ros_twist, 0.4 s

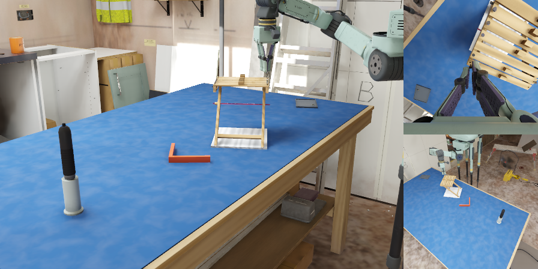R 639 89 245, 1 -2 -100, 62 78 -1, 5. Base. Camera -122 1554 529, 56 -77 -32, -81 -58 -1

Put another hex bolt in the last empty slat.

twist: {linear: {x: -0.001, y: -0.001, z: -0.004}, angular: {x: 0.01, y: 0.00, z: 0.01}}
gripper: {position: 0.000}
cmd_vel: {linear: {x: 0.000, y: 0.000}, angular: {z: 0.000}}
